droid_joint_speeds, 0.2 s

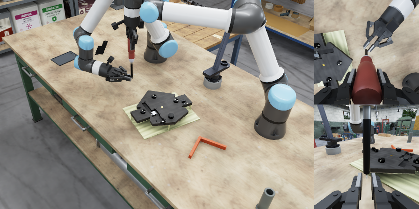R joints -20 30 113 59 50 5, 418 -245 98, -50 86 -9, 87 50 0, 15. L joints 51 31 57 91 90 29, 407 -223 305, 3 -3 -100, -37 -93 2, 36. Camera 1241 849 1063, -53 -55 -64, -74 67 4

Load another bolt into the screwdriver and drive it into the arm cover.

[0.00, 0.00, 0.00, 0.00, 0.00, 0.00, 0.82, 0.00, 0.00, 0.00, 0.00, 0.00, 0.00, 0.69]
